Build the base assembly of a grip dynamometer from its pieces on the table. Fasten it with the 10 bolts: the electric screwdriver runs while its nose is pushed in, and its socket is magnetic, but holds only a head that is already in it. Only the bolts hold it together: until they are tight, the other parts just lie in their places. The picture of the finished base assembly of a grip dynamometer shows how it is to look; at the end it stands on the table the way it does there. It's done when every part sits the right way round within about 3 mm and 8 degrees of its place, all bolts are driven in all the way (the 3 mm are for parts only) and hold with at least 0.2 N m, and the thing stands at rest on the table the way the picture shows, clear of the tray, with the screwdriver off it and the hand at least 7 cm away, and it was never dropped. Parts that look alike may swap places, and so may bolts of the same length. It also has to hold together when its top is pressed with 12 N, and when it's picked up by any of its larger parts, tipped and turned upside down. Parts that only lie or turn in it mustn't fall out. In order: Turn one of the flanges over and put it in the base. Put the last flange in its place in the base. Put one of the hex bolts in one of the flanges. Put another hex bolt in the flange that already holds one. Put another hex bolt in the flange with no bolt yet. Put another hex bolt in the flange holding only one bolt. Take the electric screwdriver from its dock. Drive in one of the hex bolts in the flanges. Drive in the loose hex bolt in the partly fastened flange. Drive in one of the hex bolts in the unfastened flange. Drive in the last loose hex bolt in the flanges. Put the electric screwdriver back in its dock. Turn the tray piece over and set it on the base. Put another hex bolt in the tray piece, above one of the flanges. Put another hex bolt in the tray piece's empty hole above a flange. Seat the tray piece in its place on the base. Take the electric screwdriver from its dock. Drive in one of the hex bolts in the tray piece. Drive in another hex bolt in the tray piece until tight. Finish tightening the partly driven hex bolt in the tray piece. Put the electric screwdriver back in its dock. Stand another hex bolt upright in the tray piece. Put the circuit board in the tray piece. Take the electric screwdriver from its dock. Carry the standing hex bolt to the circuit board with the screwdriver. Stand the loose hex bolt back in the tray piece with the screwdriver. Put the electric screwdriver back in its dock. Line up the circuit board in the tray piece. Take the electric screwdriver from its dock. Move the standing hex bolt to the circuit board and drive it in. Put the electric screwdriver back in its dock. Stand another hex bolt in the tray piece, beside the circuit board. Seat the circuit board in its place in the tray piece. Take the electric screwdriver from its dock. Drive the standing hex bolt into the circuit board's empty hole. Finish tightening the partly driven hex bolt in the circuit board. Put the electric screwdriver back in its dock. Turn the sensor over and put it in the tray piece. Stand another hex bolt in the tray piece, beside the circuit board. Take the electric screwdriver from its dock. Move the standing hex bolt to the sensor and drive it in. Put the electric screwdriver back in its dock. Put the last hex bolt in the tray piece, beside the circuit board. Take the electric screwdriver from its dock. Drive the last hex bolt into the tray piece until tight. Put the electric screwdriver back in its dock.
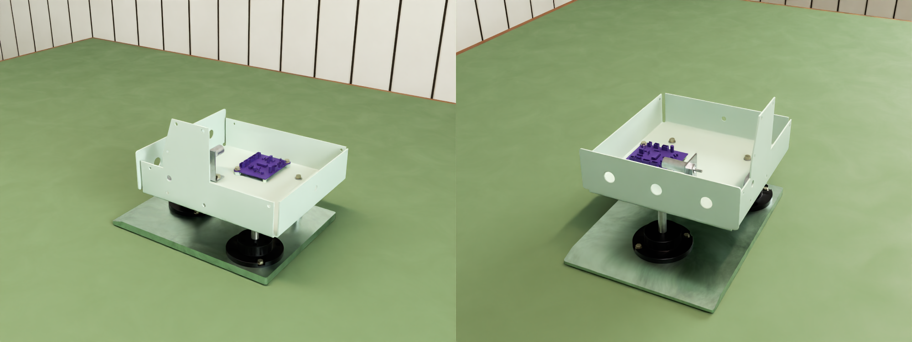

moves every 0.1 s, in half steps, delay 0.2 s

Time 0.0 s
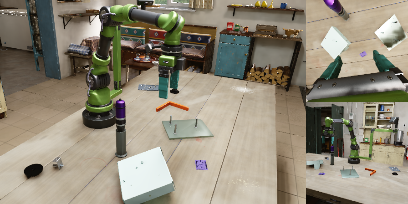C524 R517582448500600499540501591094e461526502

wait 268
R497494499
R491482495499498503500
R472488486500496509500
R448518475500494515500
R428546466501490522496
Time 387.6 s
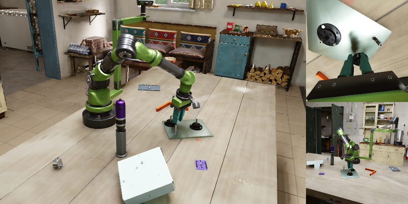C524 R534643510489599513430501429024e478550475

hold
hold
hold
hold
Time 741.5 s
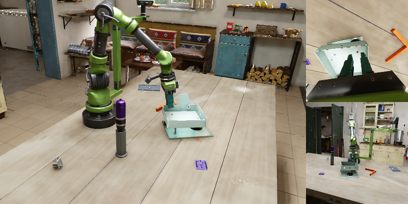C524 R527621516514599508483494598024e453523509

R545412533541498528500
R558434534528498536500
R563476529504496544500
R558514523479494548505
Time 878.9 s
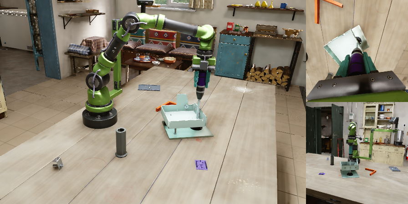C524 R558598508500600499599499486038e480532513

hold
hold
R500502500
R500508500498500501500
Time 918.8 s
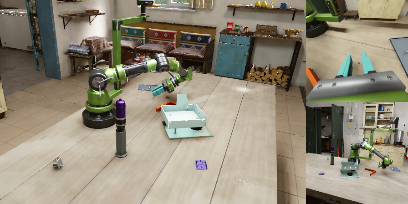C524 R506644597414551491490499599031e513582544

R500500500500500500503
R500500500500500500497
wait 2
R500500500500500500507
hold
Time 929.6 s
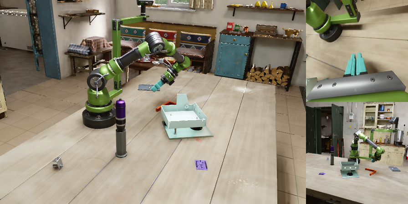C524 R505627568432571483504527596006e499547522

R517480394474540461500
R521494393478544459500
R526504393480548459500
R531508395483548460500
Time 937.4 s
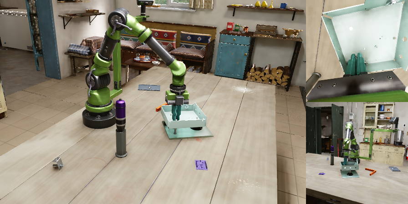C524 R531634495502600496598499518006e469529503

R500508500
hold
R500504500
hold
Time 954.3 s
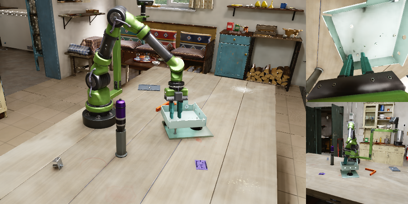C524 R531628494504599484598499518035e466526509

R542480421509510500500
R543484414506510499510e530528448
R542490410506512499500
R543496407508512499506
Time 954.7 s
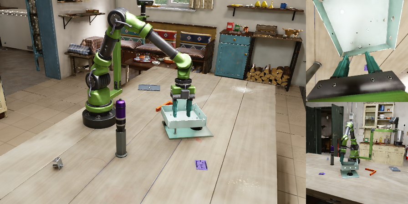C524 R538623481502599488599499512055e471530501

R540508406509510500500
R536520406507510501500
R528536409504510500500
R523548416504510500500
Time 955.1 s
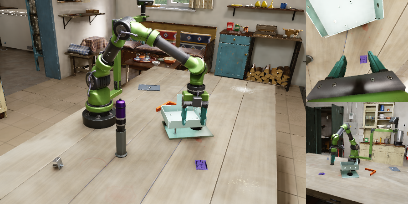C524 R547623461501600495600499504065e480540489

R518550427504508500500
R516548441504506498504
R510542463502504499500
R504536483
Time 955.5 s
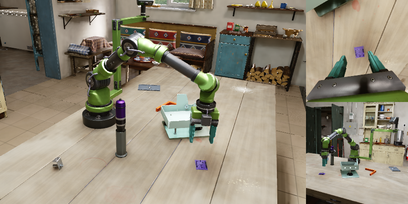C524 R552633444500600498600500497065e487554479

R501520497499500498497
R500506500
R500500500500500500500
hold
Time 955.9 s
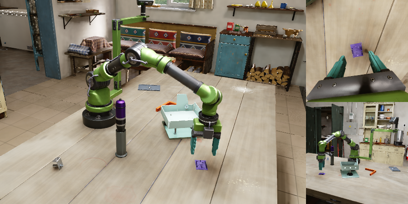C524 R552639441500600499600500496069e488556478

hold
hold
hold
hold
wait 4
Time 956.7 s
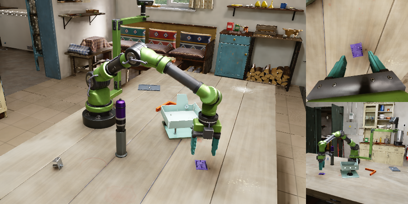C524 R552639441500600499600500496066e488557478

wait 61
R500506500500500500496
R501518497
R501530497
R501534497
R499532498
R498532496500498500497
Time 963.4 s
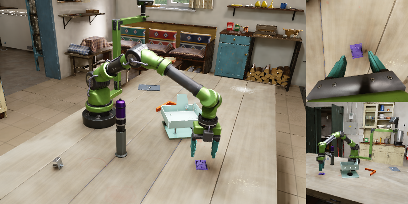C524 R553644440500600499600500495062e489559477

R500530496
R501528497499498498497
R500520500
R500510500500500500497
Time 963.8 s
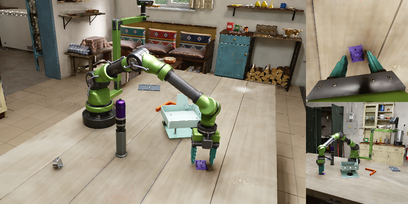C524 R553650440500600499600500497056e490562475

hold
R500498500500500500497
hold
R500500500500500500497
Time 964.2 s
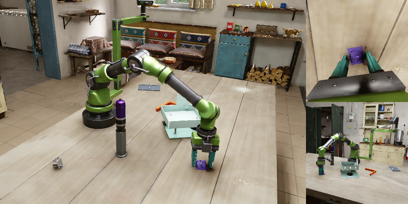C524 R553652440500600499600500497050e490563475

hold
R500500500500500500497
hold
R500500500500500500497
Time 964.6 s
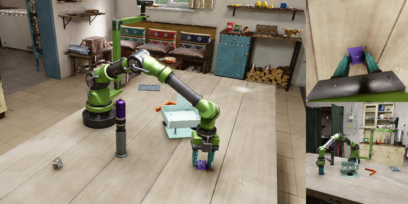C524 R553652440500600499600500497044e490563475

R500500500
R500500500500500500497
hold
R500500500500500500497
hold
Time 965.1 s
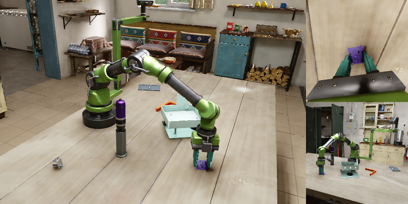C524 R552652440500600499600500497040e490563475

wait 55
R500486500
R499466498
R501446497
R499434498e486478504
R501426506
R499424518500498500500
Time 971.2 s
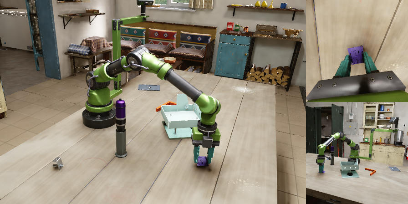C524 R552643439500600499600500497040e489558476

R500432546500494500500
R496444571500492500500
R493456590501492502500
R489462596501490502500
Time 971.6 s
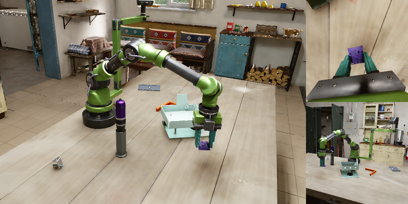C524 R552627448501600499600499500040e485549482

R487466595501490502500
R483466592500490500500
R481464591500490500500
R481462591502490499500
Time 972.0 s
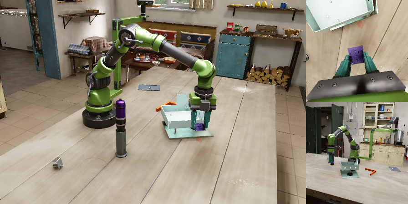C524 R550620466500600498600500507040e479538493

R477464593503490501500
R473470593501490502500
R477500573500490500500
R488536542500494500500
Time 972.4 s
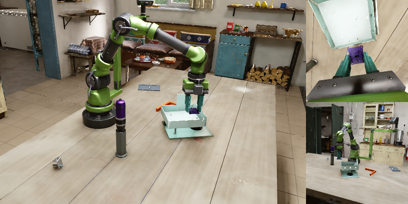C524 R545613485501600499599499514040e471530502

R495558519
R499562507e521514482
R501562502
R502560499
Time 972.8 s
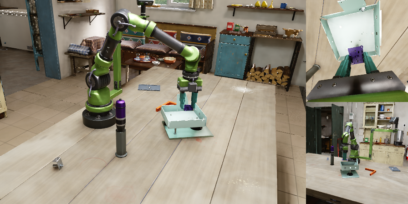C524 R543622494501600499598500518040e473531503

R502552499
R502540499
R501524502
hold
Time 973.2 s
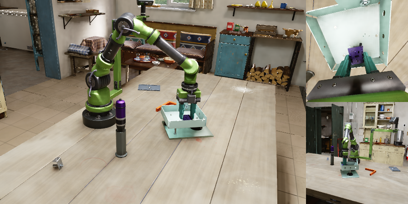C524 R543632494501600499598500518040e477534500

hold
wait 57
R500502500
R499510498
R497514499
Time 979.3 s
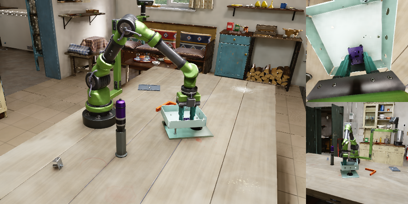C524 R543634494501600499598499518040e478534500

R498512501
R501506502
R501504502
hold
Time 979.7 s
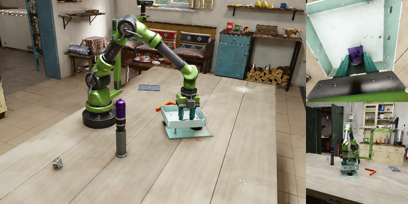C524 R543636494501600499598499518040e479535499

hold
hold
hold
hold
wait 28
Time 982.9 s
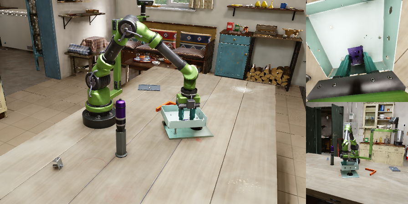C524 R543636494501600499598499518040e479535499

hold
hold
hold
hold
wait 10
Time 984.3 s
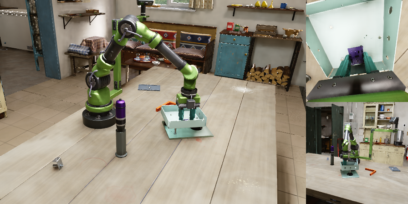C524 R543636494501600499598499518040e479535499

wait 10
R500504500500502500515
R500504500500502500507
hold
hold
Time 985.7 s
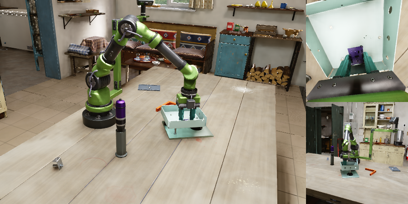C524 R543636494501600499599500517040e479535499

R500502500500500500503
R500488500
R500470500500500500505
R502462499
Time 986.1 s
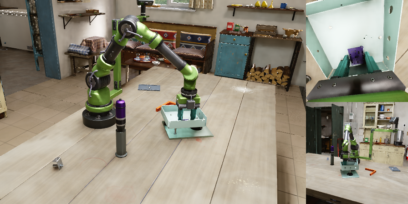C524 R543635494500600499599500517052e479535500

R502464499
R500474500
hold
hold
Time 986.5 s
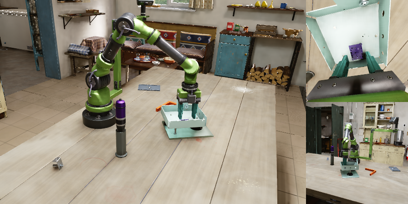C524 R543629494501600499599500517052e476532501

hold
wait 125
R500496500
R497480499
R494460496500500500505
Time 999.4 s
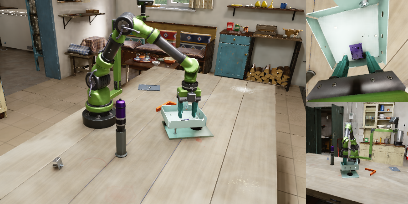C524 R543628494501600499599500517052e476532501

R483440486
R471426473500498500503
R463416466
R462410462501500502503
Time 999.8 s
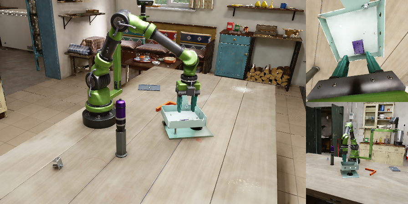C524 R538614490501600498598499518057e469528504

R463410459501500502500
R463410459
R453416457
R445422454500498500504
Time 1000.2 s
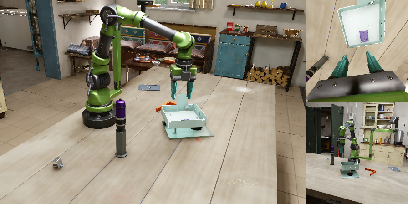C524 R531597483500600499598500518055e459524508

R433438451
R421454449
R411472449
R406486449501498502503
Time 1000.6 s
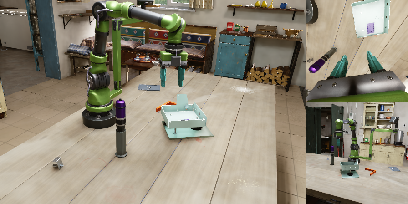C524 R517584472501600499598500519059e451522513

R404500450
R402510451
R401518458
R403524463500498500500
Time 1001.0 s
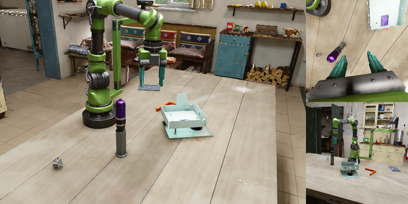C524 R497583462500600499598500520062e444521519

R413524470
R424522476499498503500
R447524484
R472526490
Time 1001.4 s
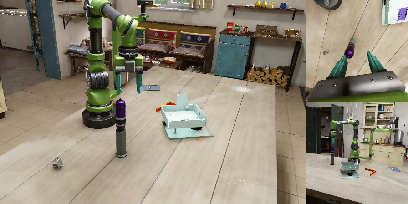C524 R477588455500600499598500521062e441521523

R489520496
hold
hold
hold
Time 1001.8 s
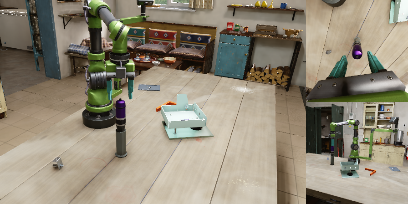C524 R474592454499600499598501521062e440521523

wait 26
R500504500500500500503
R502518499
R502534499500500500494
R502550499
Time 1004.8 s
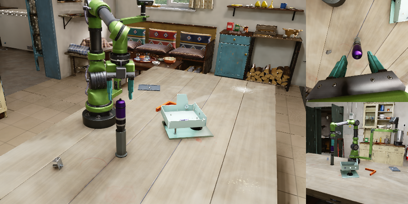C524 R475593454499600499598501521062e441521523

R502560499500500500488
R500562500
R498558501
R500546500
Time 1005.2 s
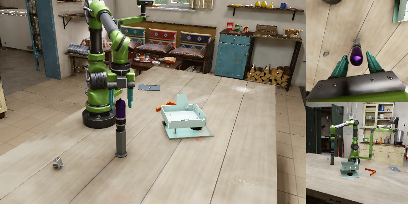C524 R475603454499600499598501521050e442521519

R502530499
R500514500
R500504500499500498503
hold
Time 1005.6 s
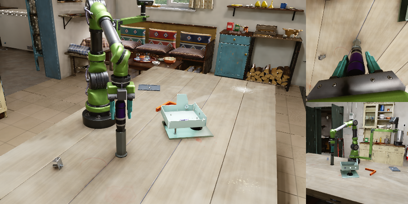C524 R475612454499600499598501521050e443521517

R500500500500500500460
R500500500500500500460
R500500500500500500460
R500500500500500500460
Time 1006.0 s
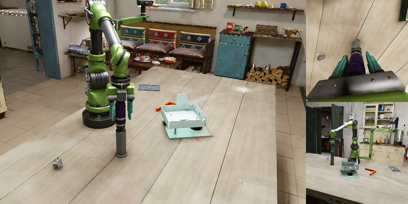C524 R475612454500600499598500521053e443521517

hold
R500500500500500500460
hold
hold
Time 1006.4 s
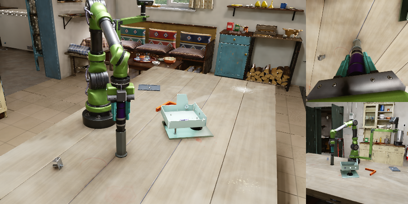C524 R475612454499600498598501521038e443521517

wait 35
R503498501
R501482502
R502462504
R501438502
R499424498
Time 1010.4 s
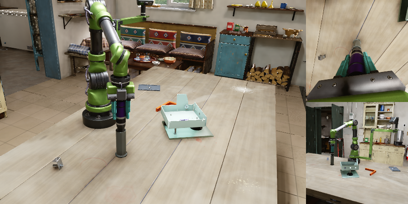C524 R475607454500600499598500521038e442521518

R498420496
R499422498
R506422499500504500500
R512420503502510499500
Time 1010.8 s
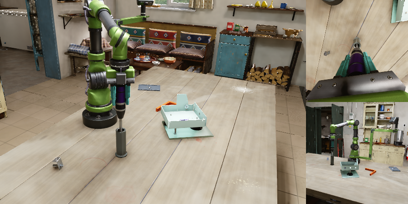C524 R475593454500600499598500521038e440521523

R528440514501528497500
R544470522501548497500
R553492527501560497500
R554502529503564497500
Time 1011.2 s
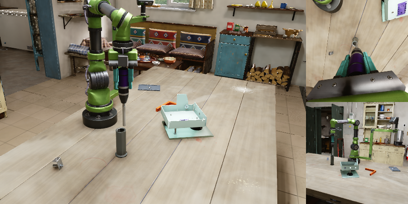C524 R480581456501600499600499501038e440521524

R553506532502564495500
R553506536504564494500
R551506537505564496500
R548506536505564496500
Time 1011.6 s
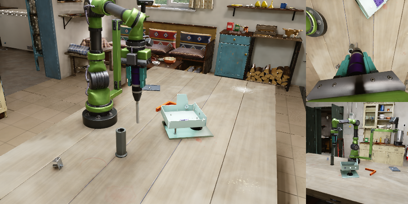C524 R493582464505600500587496450038e441521524

R548506536505564496500
R552506539505564496500
R552506541507564497500
R551504541507564497500
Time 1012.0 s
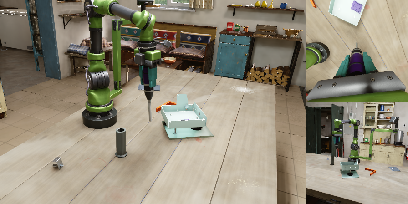C524 R502584471507600501560496420038e442521524

R549504542507564497500
R550506544507564497500
R548506545507564497500
R543506544507562497500
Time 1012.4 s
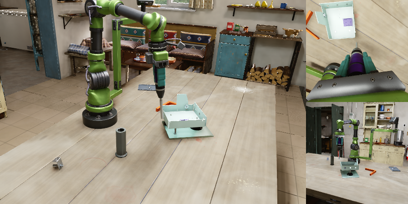C524 R514586481511599502511500401038e443521523

R540508542507558497500
R536512537508552499500
R526520526506534499500
R516526511504514498500
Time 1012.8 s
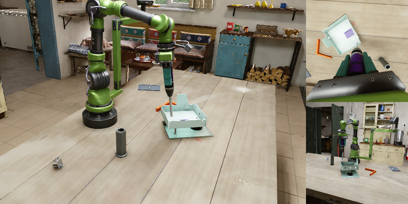C524 R522588490513599502472506404038e445521522

R507520501
hold
hold
hold
